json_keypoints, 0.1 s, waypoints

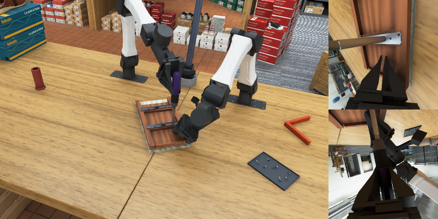R 379 50 180, 62 66 -42, -74 68 -1, 27. L 424 72 32, 16 -67 -73, -13 71 -69, 8. Camera 1211 289 725, -77 -26 -59, -34 94 3
{"right": {"points": [304.9, -29.7, 231.3, 396.4, 34.0, 180.8, 361.6, 65.8, 180.1]}, "left": {"points": [404.5, 152.1, 119.4, 422.0, 81.8, 22.7, 425.7, 61.7, 42.1]}}

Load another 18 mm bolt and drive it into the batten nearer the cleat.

{"right": {"points": [304.7, -29.9, 230.5, 392.5, 37.4, 180.6, 365.5, 62.4, 180.3]}, "left": {"points": [403.5, 152.5, 119.3, 421.9, 81.8, 23.1, 425.8, 61.6, 42.9]}}
